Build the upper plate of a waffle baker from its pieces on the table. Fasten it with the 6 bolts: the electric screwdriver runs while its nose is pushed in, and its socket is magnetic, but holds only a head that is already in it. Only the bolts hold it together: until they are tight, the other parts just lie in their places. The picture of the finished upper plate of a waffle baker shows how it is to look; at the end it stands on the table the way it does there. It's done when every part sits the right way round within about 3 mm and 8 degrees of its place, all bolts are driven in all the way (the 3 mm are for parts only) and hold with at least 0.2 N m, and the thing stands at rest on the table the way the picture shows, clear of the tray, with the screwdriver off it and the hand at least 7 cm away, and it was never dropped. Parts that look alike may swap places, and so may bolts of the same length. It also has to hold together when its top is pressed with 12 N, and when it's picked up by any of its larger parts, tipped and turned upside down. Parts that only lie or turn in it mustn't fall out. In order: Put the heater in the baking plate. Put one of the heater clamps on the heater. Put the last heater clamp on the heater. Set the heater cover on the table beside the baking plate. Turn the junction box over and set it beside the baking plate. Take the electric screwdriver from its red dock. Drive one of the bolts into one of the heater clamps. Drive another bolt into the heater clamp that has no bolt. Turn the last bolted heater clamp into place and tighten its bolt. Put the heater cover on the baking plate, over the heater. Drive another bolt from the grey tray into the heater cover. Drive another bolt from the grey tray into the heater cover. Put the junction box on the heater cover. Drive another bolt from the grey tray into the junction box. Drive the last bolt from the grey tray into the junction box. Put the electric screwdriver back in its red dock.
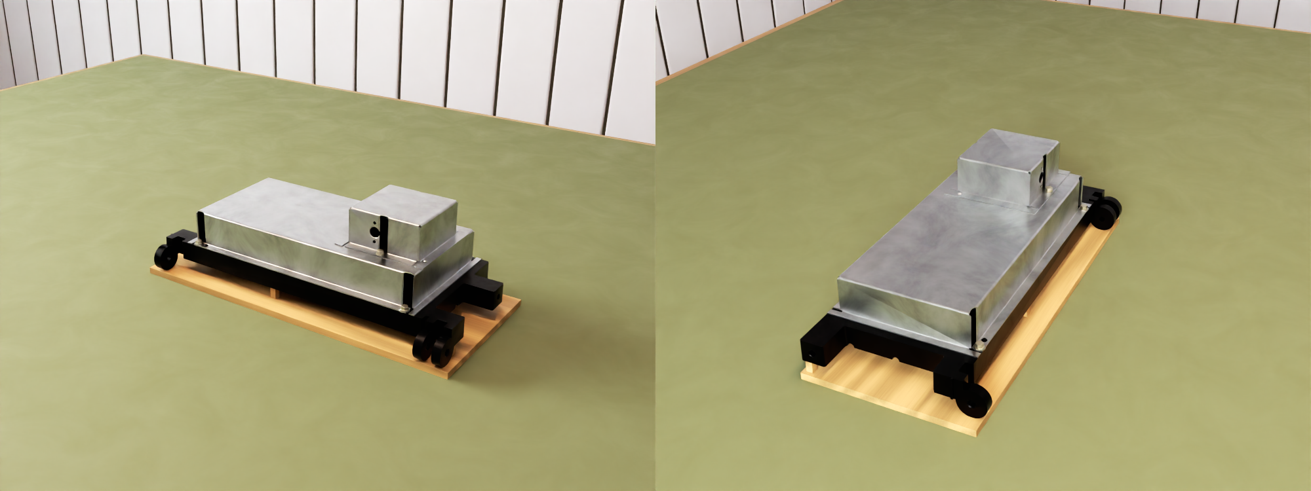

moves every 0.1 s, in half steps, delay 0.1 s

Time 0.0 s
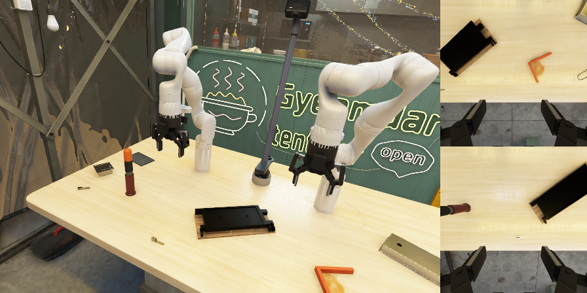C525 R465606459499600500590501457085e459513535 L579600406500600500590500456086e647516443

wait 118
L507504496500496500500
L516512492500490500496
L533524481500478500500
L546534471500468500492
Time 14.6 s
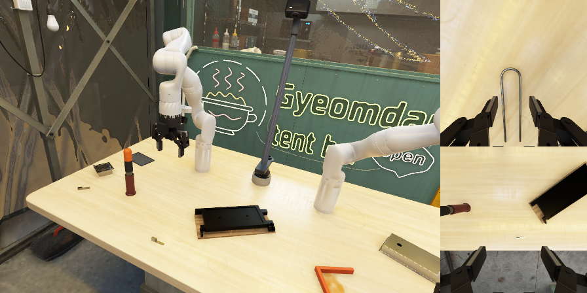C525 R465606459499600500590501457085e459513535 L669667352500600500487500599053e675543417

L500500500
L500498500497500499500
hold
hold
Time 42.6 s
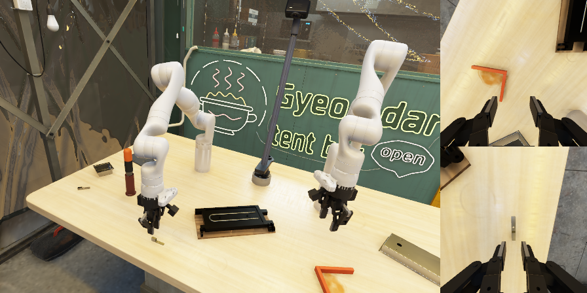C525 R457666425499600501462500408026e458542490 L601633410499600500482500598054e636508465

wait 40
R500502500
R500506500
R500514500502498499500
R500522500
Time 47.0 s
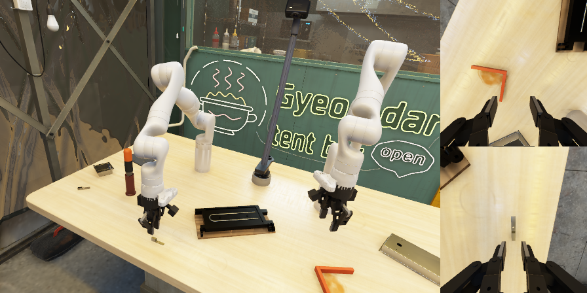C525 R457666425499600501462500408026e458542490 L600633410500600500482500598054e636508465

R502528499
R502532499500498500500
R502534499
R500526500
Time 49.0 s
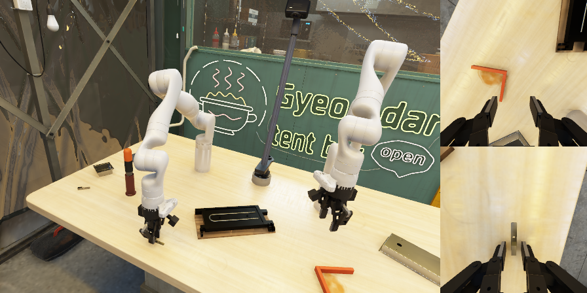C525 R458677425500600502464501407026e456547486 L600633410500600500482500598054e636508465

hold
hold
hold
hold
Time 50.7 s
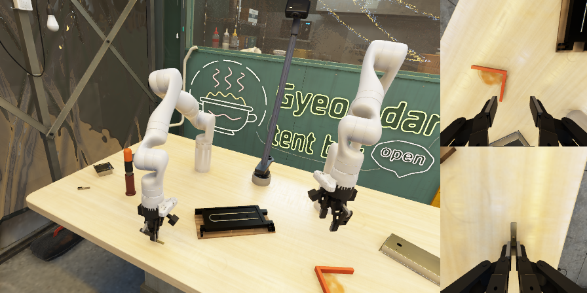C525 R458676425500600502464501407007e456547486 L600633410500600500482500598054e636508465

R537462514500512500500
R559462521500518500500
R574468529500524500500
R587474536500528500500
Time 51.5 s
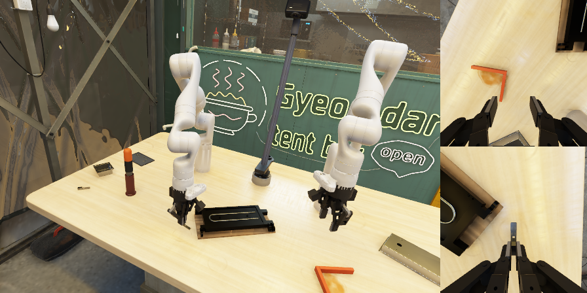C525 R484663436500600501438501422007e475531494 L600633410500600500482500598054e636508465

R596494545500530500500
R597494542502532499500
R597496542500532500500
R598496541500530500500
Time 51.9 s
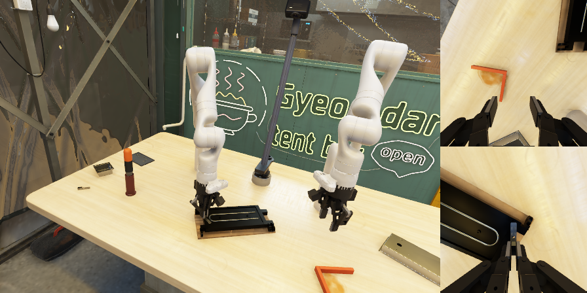C525 R502662444501600501423501436007e488526499 L601633410500600500482500598054e636508465

R600496540500530500500
R597496539500530500500
R595500543500530500500
R590504543500530500500
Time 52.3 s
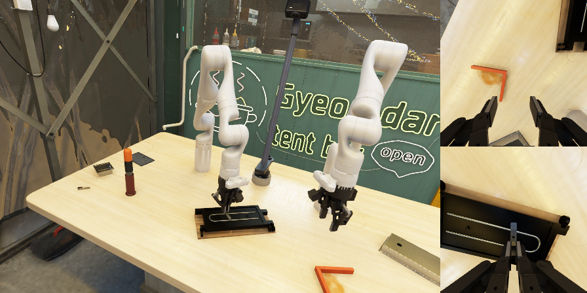C525 R525661453501600501409501457007e502523503 L600633410500600500482500598054e636508465

R580510537500526500500
R566512526500522500500
R546516519500516500500
R528516510500510500500
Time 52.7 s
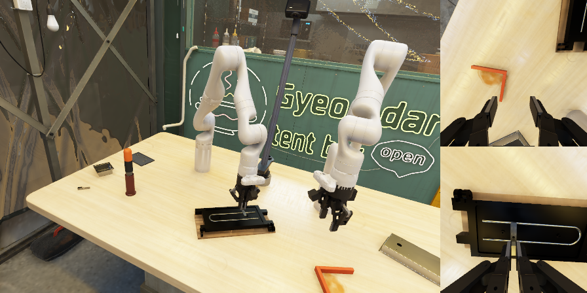C525 R542662461501600501403501476007e514524506 L600633410500600500482500598054e636508465

R512516505
R503512501
hold
hold
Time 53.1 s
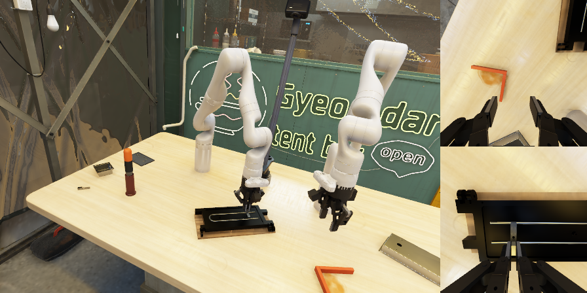C525 R545665462500600500402501481007e518525506 L601633410500600500482500598054e636508465

hold
hold
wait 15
R503500501500502500500
R503502501
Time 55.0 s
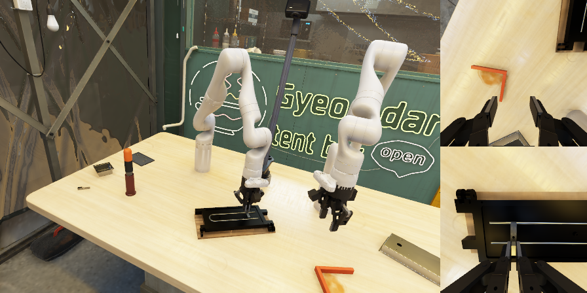C525 R545666462501600501402501480007e518525505 L601633410500600500482500598054e636508465

R503504501
R500506500
R501504502
R501504502
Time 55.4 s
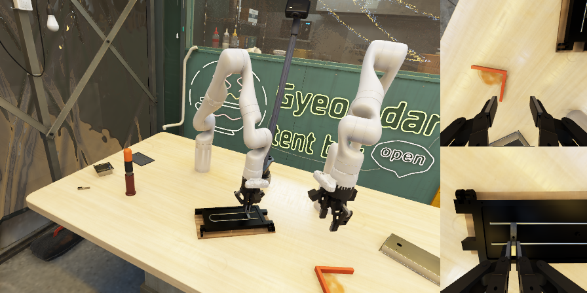C525 R546667462501600501402501481007e518526505 L600633410500600500482500598054e636508465

hold
hold
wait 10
R500502500
R500504500
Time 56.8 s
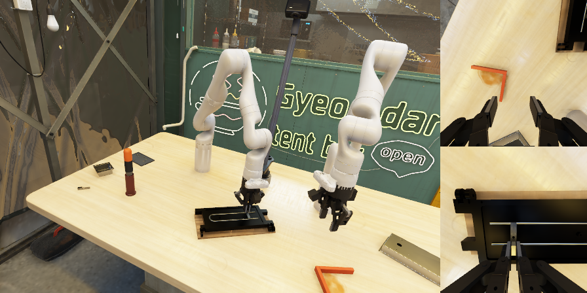C525 R546667463501600501402501481007e519526505 L600633410500600500482500598054e636508465

R500506500
R498506501
R498506501
R498506501
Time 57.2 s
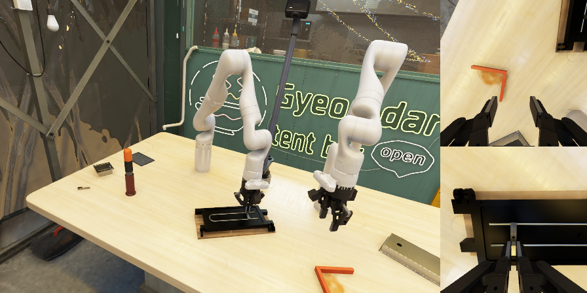C525 R546668463501600501402501481007e519526504 L600633410500600500482500598054e636508465

R500500500
hold
hold
R500500500
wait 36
R500500500500500500515
hold
hold
hold
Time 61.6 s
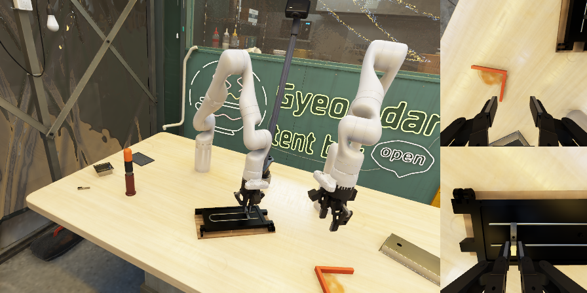C525 R546668463501600501402501481012e519526504 L600633410500600500482500598054e636508465

hold
R500498500
R500494500
R500486500
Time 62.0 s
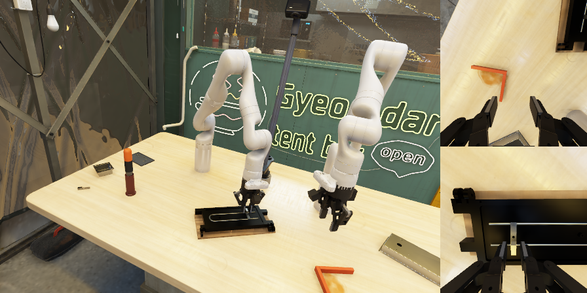C525 R546668463501600501402501481022e519526504 L600633410500600500482500598054e636508465

R499476498
R497464495
R493454490500504500500
R480450479499512498500
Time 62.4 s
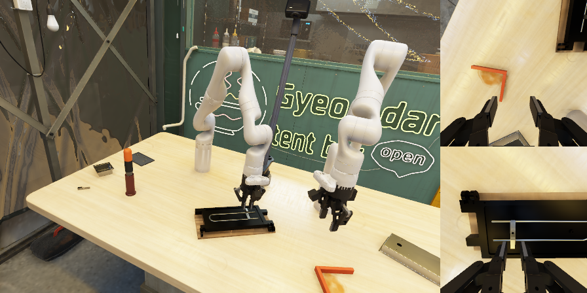C525 R545662462501600500402501481022e517524507 L600633410500600500482500598054e636508465

R466452466499518498505
R449456446497526499500
R438462433496534497500
R427468425496538497500
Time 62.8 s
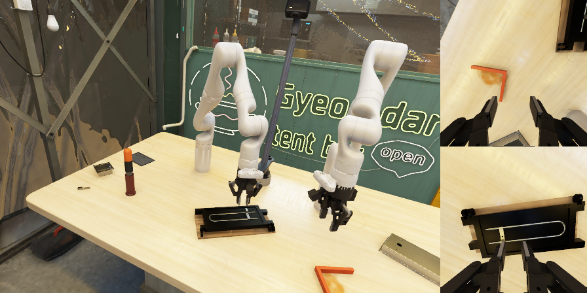C525 R539653455502600499400502493026e512521510 L600633410500600500482500598054e636508465

R426470424497540495505
R428474427497540495500
R424476432496540497500
R419482450496538497500
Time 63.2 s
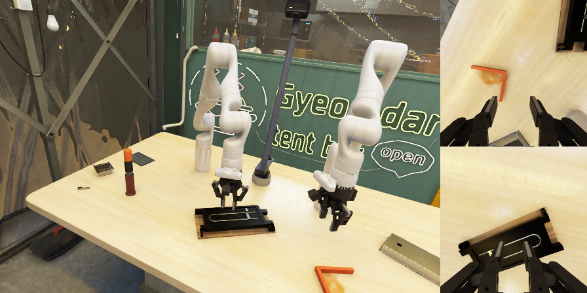C525 R524646439504600495403505522032e506521507 L601633410500600500482500598054e636508465

R407486465495536496505
R400490485497536495500
R398490499497534495500
R393496511497534495500
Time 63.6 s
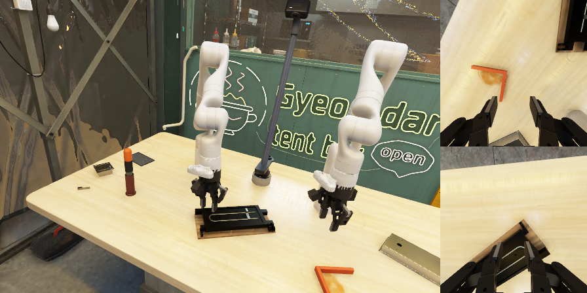C525 R505643431505600492412508548037e499522505 L600633410500600500482500598054e636508465

R392498514495534496505
R393500516497534495500
R391500516497534495500
R387500517497534495500
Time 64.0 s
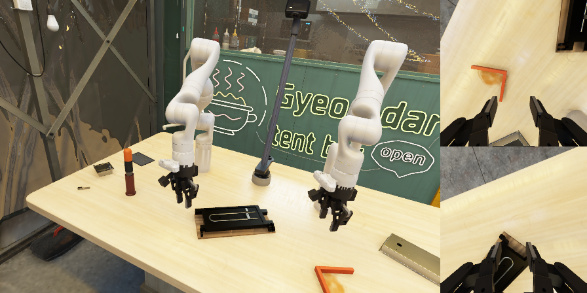C525 R482642433506599488427513568042e490520508 L601633410499600500482500598054e636508465

R389500513497534495505
R388500516499534494500
R391502516498534492500
R389500517498534492500
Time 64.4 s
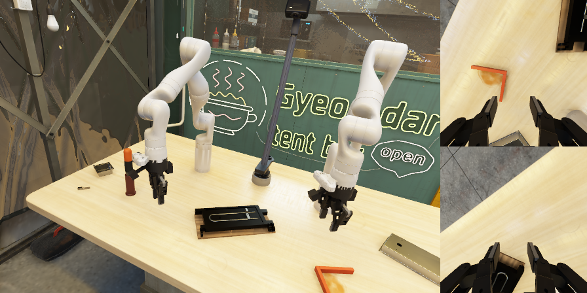C525 R456642437507599485450517585047e480520509 L600633410499600500482500598054e636508465

R394502522498534492505
R399502531498536492500
R400502541498538492500
R406502554497540490500
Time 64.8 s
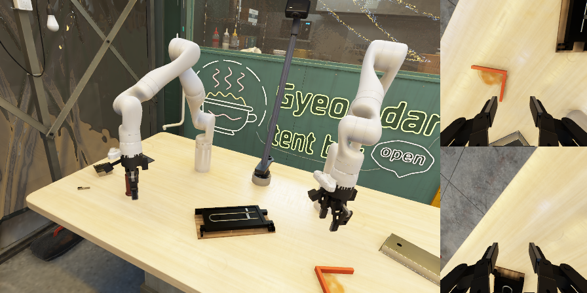C525 R433642442509598481475520595052e469522509 L600633410499600500482500598054e636508465

R411500563497542490505
R410498570499544489500
R412498569498544488500
R413500571498544488500
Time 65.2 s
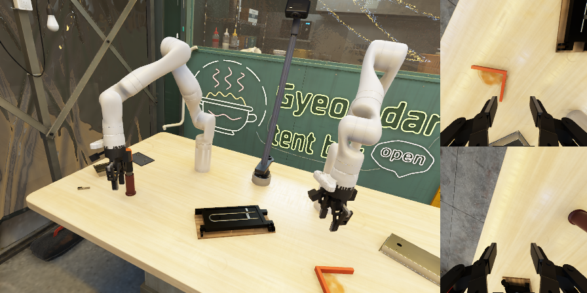C525 R416642454510597478502522597056e460522514 L601633410499600500482500598054e636508465

R416500573500544487508
R416500573500542487500
R416504573500542487500
R416514569500544487500
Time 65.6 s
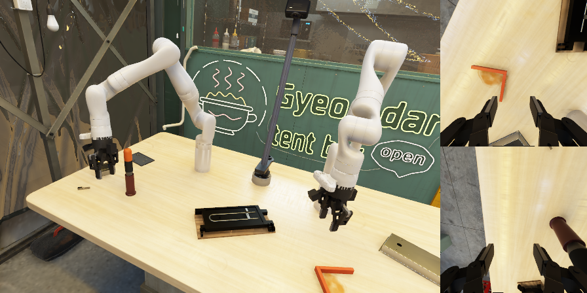C525 R395642471511596473539521590065e450524519 L600633410499600500482500598054e636508465

R418524563499544485500e439534505
R420540558499544485500
R421552553499544485500
R423562547501544484500
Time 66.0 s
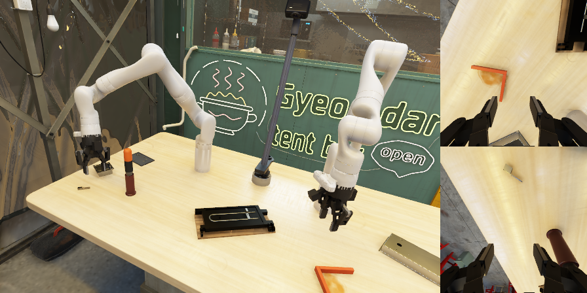C525 R378649484512594469567515572064e437530520 L600633410499600500482500598054e636508465

R425570546500544482500
R433566540501540484500
R438558537500536487500
R453542522500528491500
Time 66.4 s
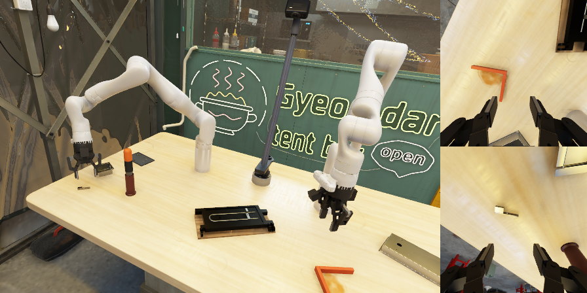C525 R363662494514593466587505549064e421544521 L600633410500600500482500598054e636508465

R467532519501520493500
R485514506
R493504504
hold
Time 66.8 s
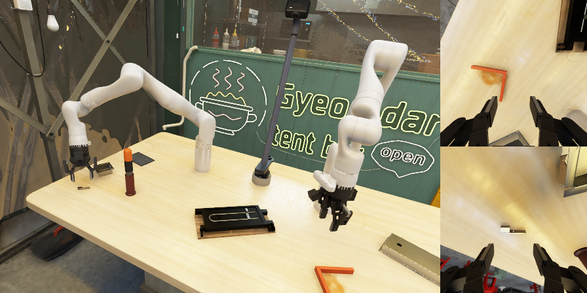C525 R357668497514592465593501538065e413552523 L600633410500600500482500598054e636508465

hold
hold
hold
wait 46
R500506500500502500500
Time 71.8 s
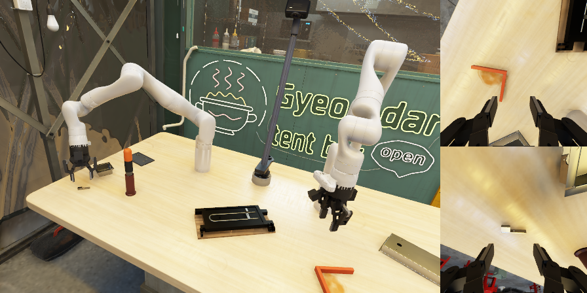C525 R357668497514593465592501538064e413552523 L600633410500600500482500598054e636508465

R500512500
R503522501500504500500
R501526502
R501530502500504500500
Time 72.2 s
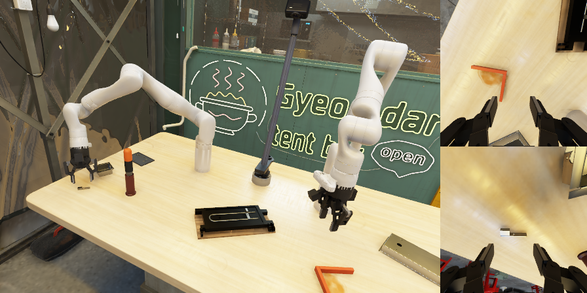C525 R357671497513593464593501536064e413553523 L600633410500600500482500598054e636508465

R500528500
R500522500
R500512500
R500506500
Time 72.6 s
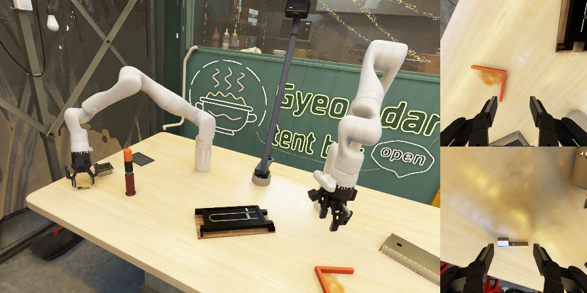C525 R357676497513592464594501535065e411555523 L600633410500600500482500598054e636508465

hold
hold
hold
hold
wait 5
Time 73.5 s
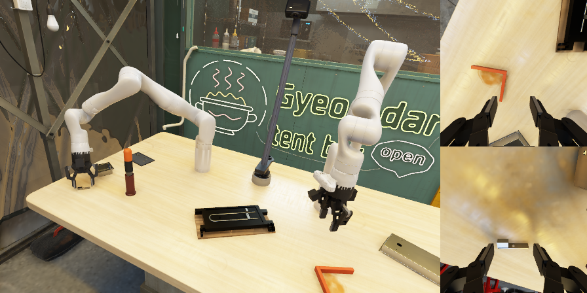C525 R357677497512592464594501535065e411556522 L600633410500600500482500598054e636508465

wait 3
R500504500
R500506500
R500508500
R499506498
R500504500
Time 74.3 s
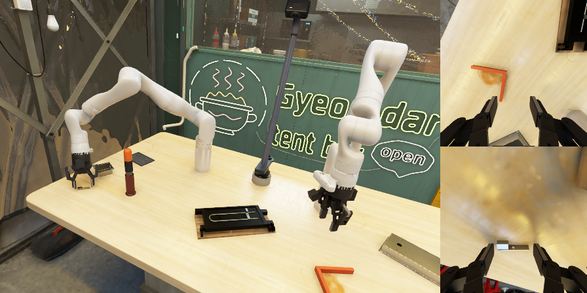C525 R357678497512592464594501535065e411556522 L600633410500600500482500598054e636508465

R500504500
R498504501
R498504501
hold
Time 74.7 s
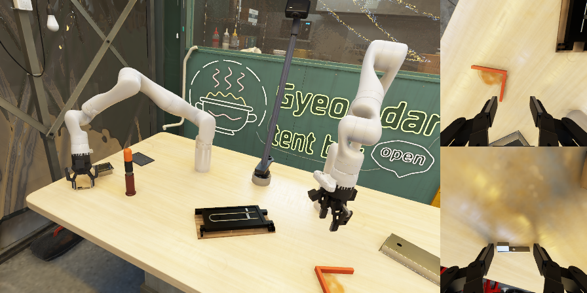C525 R357678497512592464594501535065e410557522 L600633410500600500482500598054e636508465

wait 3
R498504501500500500492
hold
R500504500
R500504500500500500490
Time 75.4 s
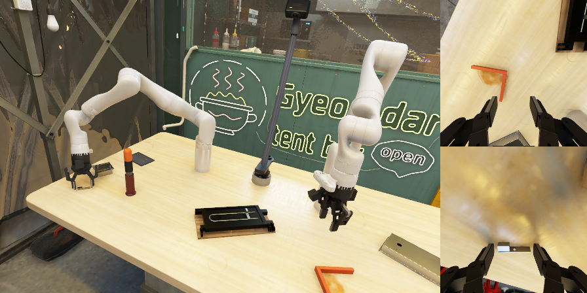C525 R357678497513592464594501535064e410557522 L601633410500600500482500598054e636508465

R502508499500500500477
R502508499
R504508498500500500490
R504508498500500500490
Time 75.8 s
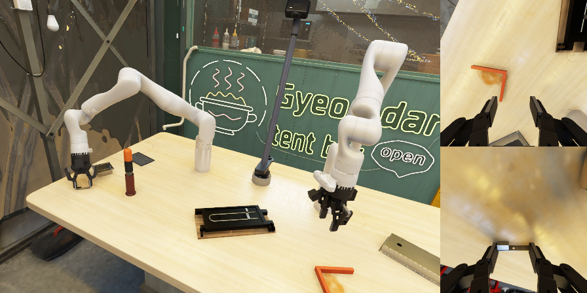C525 R356678497512592464594501535051e410557523 L601633410500600500482500598054e636508465

R504508500500500500490
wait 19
R504504500
R504496500
R508482498
R511464494503500501500
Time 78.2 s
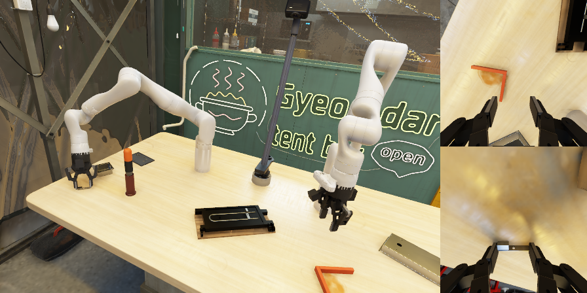C525 R357677497513592464594501535051e410557522 L600633410500600500482500598054e636508465

R521444489506500503500
R537436485512500505500
R549428481517500507500
R559422476522500507500
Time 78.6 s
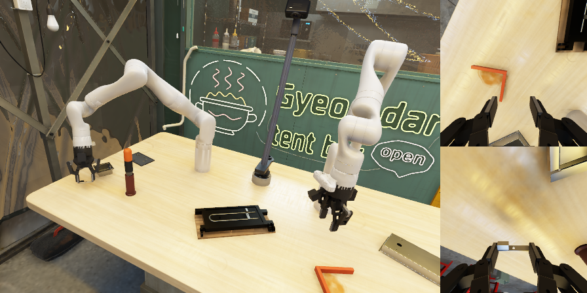C525 R363666495510595469594502534051e419548520 L600633410500600500482500598054e636508465

R569426468523500506500
R571438463526500507500
R572456453529500507500
R573470441530498509500
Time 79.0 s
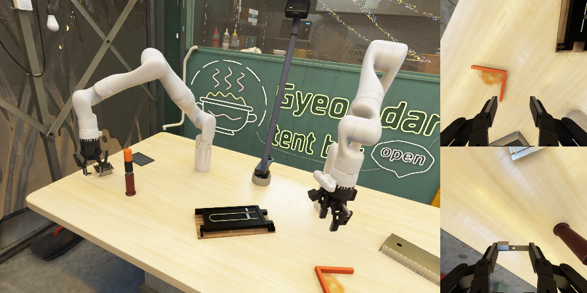C525 R377651488504599485594501534051e439535511 L600633410500600500482500598054e636508465

R572482431533498512500
R570492423533500512500e598528410
R576500417533500512500
R580506420533500512500
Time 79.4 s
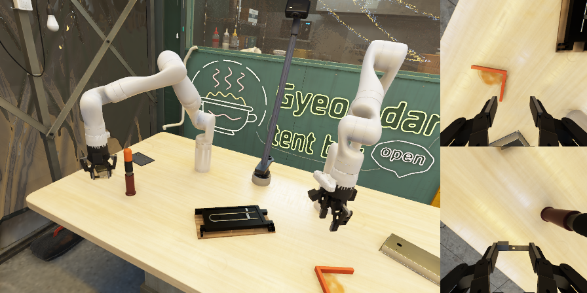C525 R390647476497600504594501535051e460535496 L600633410500600500482500598054e636508465

R583504425531498511500
R585502430530500509500
R588500431528500510500
R592502434528500510500
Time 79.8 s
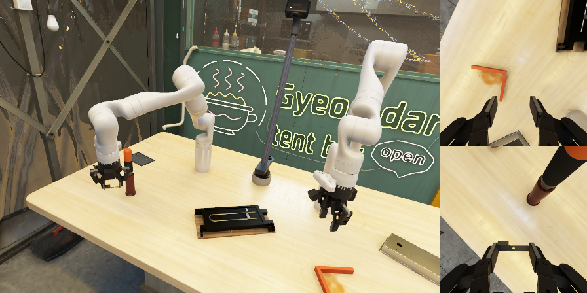C525 R409647458489596527594501535051e477545481 L601633410500600500482500598054e636508465

R593504440527500508500
R590506448526500507500
R588514465524500508500
R585526485522500507500
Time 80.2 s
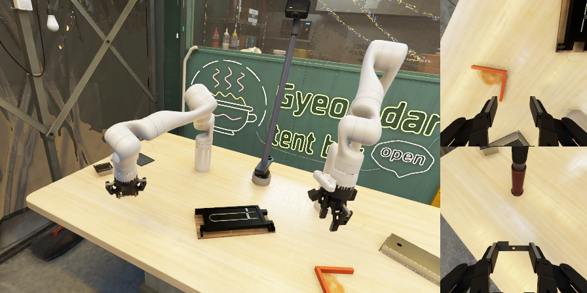C525 R426647447483589542594502535051e490558471 L600633410500600500482500598054e636508465

R583540508519500506500
R582550527518500504500
R584558539516500505500
R584558544516500505500
